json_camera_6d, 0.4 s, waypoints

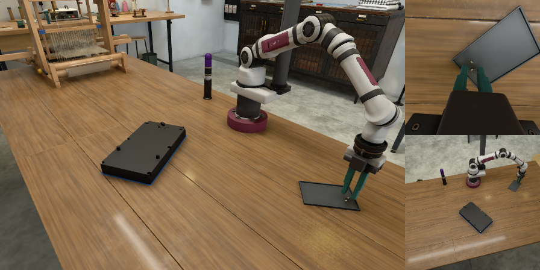R 412 159 722, -1 86 52, -61 -42 67, 16. Camera 538, 1 -86 -52
{"arm": {"position": [0.412, 0.159, 0.722], "rotation": [-0.790, 0.309, -0.530, -0.613, -0.416, 0.671], "gripper": 0.016}}

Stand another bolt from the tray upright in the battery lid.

{"arm": {"position": [0.411, 0.173, 0.732], "rotation": [-0.790, 0.309, -0.530, -0.613, -0.416, 0.671], "gripper": 0.016}}
